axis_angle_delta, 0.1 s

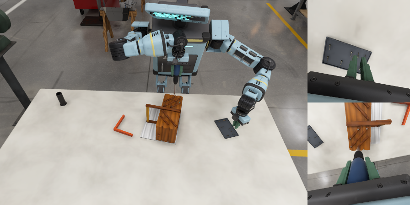R 349 -17 1110, 0 0 -100, 0 -100 0, 34. L 479 369 820, 0 0 -100, 91 41 0, 10. Base. Camera 1283 -98 1823, -70 -4 -71, -5 100 0

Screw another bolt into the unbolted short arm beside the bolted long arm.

right position: -0.1 0.0 -0.1; gripper: 0.1
left position: 0.0 0.0 0.0
base: 0.0 0.0 0.0
